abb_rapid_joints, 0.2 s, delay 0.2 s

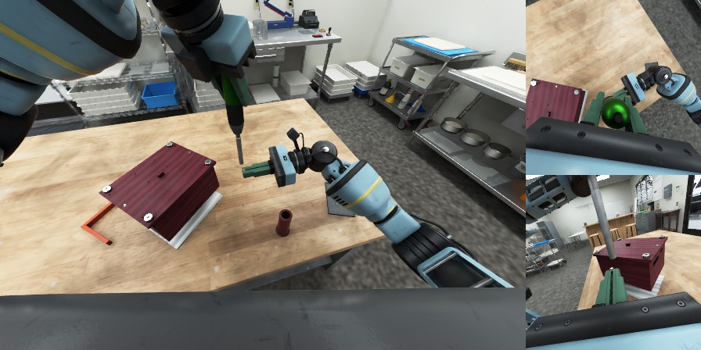R joints 64 22 -46 88 -62 60 -69, 482 39 994, -17 98 -10, 99 17 -1, 2. L joints 121 23 -63 102 84 -101 48, 494 46 1198, 37 -21 -90, -50 -87 0, 32. Torso joints 444. Base. Camera 170 -1 1353, 64 -1 -77, -1 -100 0
T_ROB_R: MoveAbsJ [64.2,21.6,-45.6,88.4,-61.9,60.3,-68.9], vmax, fine, tool0;
T_ROB_R: g_MoveTo 1.7;
T_ROB_L: MoveAbsJ [120.6,22.9,-63.3,102.3,84.3,-101.0,47.9], vmax, fine, tool0;
T_ROB_L: g_MoveTo 32.4;
Set_torso [444.2];
Set_base [0.0,0.0,0.0];

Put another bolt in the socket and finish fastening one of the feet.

T_ROB_R: MoveAbsJ [63.6,21.1,-45.4,88.2,-61.6,60.2,-69.9], vmax, fine, tool0;
T_ROB_R: g_MoveTo 0.0;
T_ROB_L: MoveAbsJ [120.6,22.1,-63.5,101.9,84.1,-100.9,48.2], vmax, fine, tool0;
T_ROB_L: g_MoveTo 0.0;
Set_base [0.0,0.1,0.0];
